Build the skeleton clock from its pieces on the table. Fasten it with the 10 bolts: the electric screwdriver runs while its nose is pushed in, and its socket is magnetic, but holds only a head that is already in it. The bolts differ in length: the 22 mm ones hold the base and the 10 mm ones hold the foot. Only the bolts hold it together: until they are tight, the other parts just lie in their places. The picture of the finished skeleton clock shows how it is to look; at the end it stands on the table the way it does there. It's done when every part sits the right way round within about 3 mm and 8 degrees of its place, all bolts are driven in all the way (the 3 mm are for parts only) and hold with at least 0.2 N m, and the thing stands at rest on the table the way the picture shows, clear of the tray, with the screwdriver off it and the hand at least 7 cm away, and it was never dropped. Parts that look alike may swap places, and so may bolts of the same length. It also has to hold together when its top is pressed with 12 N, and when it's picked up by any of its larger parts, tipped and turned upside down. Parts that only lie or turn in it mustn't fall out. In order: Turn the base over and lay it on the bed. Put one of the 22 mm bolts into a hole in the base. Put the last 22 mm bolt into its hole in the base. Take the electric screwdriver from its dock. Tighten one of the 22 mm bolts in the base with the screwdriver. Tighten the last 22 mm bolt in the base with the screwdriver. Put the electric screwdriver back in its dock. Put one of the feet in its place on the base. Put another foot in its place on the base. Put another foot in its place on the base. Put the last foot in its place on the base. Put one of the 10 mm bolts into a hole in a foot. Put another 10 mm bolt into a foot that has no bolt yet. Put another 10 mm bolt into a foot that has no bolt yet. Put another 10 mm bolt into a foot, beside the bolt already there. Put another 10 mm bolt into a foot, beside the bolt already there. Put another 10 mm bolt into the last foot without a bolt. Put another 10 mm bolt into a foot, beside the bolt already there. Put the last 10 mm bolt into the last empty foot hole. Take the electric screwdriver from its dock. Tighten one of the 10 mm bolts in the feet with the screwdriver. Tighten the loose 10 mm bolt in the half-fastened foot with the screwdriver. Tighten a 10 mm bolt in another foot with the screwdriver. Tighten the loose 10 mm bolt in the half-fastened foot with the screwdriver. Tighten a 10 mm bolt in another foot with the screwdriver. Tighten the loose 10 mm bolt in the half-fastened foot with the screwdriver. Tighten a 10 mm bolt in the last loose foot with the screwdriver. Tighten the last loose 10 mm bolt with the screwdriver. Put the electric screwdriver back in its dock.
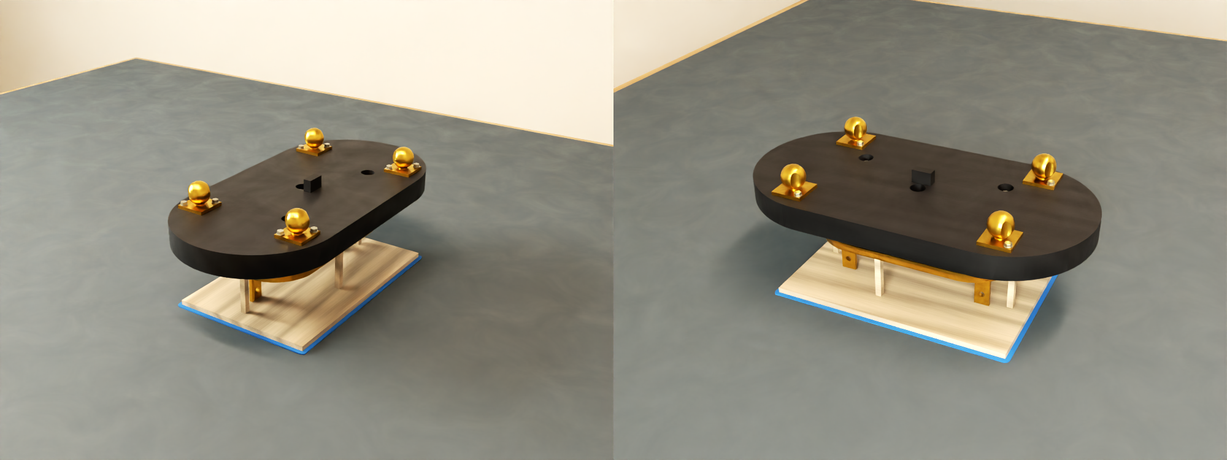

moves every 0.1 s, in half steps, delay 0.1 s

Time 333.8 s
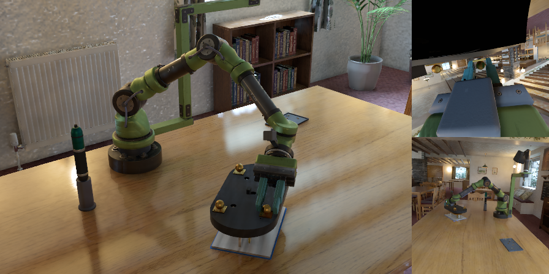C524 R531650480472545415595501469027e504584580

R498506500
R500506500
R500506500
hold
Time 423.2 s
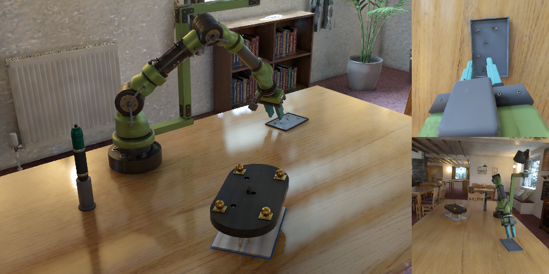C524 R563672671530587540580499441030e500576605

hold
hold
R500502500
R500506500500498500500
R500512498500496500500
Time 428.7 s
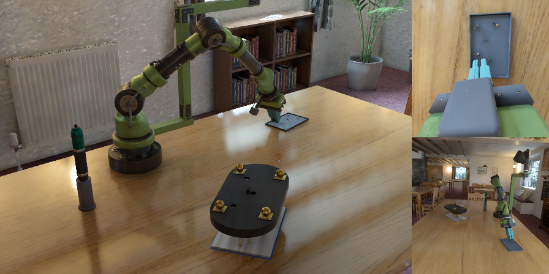C524 R563675670528587541582501443006e502578603

R512472457498522511500
R517470440497532515500
R520470423497540517500
R521468410498546519500
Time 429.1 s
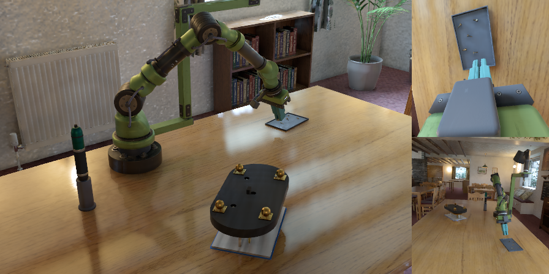C524 R566668659528590534569506428006e499574601

R520470401496550519500
R515474397494552520500
R511476396494552520500
R507476397496554519500
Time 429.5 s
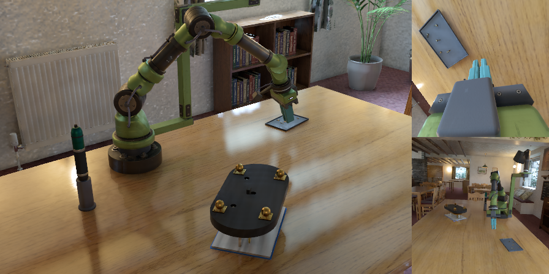C524 R570662637525595521535511407006e494569598

R502478396495556517500
R498480396493556516500
R492482396492556514500
R488484396492558514500
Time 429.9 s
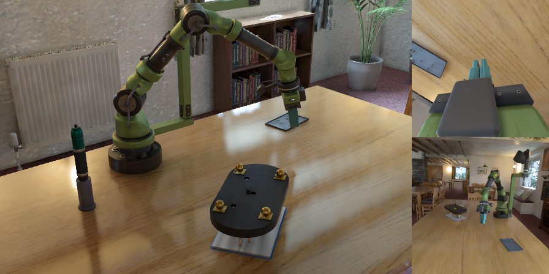C524 R570657614519598508492509401006e491566596

R484486397492558514500
R482484397490558512500
R478484398490558510500
R473486401490558510500
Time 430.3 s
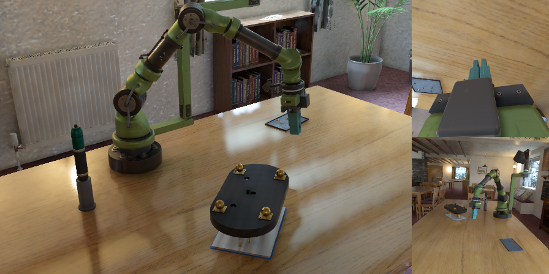C524 R566654591510599495449501414006e490565595

R469486404489558508500
R468486406489558508500
R464486409489558508500
R461486414489556506500
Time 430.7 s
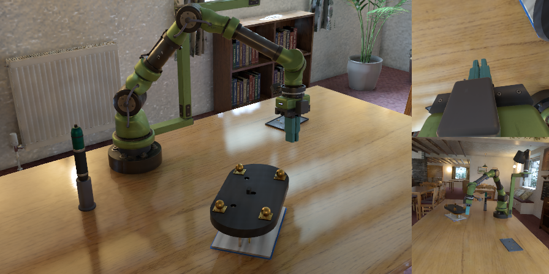C524 R559651570500599486417492445006e489564593

R457484417487556507500
R454486419487558505500
R450492422487558505500
R449492424485558505500
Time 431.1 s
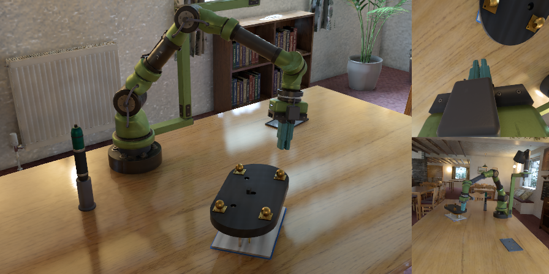C524 R549648551488597479402485487006e489565591

R448490429485558505500
R446490433484556503500
R445494435482556503500
R443496438482556503500
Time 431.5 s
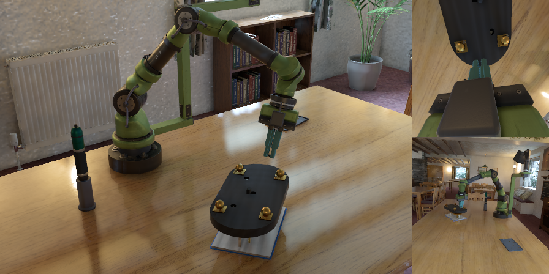C524 R538646536476594476407484532006e489565588

R442498440482556503500
R442502444480556504500
R443506448480556504500
R445510456482552503500
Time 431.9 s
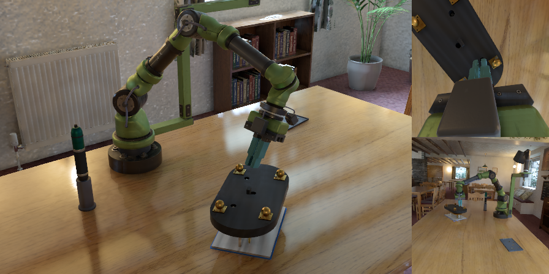C524 R525646523463590477430489571006e491568585

R450512465484544501500
R460514473486534501500
R472518481490526502500
R484520489494516501500
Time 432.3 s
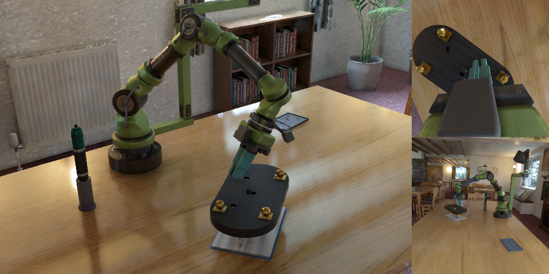C524 R515649516455587480455498589006e493570582

R493516495496508501500
R498512498
R500510500
hold
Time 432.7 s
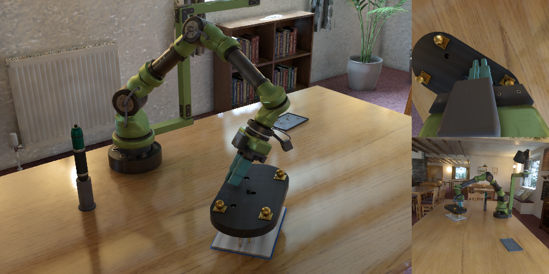C524 R513652514453586480461500592006e495572581

R500502500500500500514
R500502500500500500507
hold
hold
